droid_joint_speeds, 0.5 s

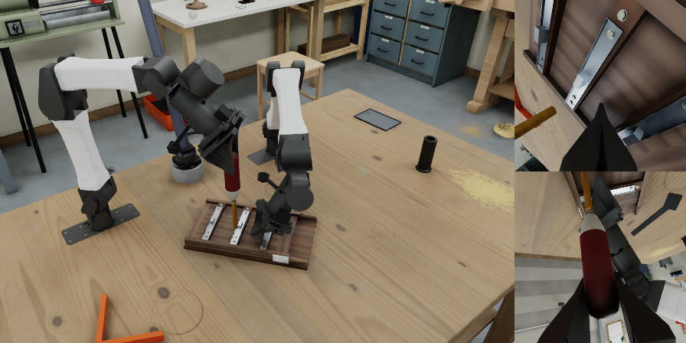R joints 40 -5 91 49 89 -1, 349 -52 243, 53 47 -70, -66 75 0, 35. L joints 32 33 89 42 57 10, 361 -8 32, -10 -58 -81, 42 71 -56, 0. Camera 1027 -464 782, -67 47 -58, 59 81 -2

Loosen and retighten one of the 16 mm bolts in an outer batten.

[0.00, 0.00, 0.00, 0.00, 0.00, 0.00, 0.60, 0.00, 0.00, 0.00, 0.00, 0.00, 0.00, 1.00]
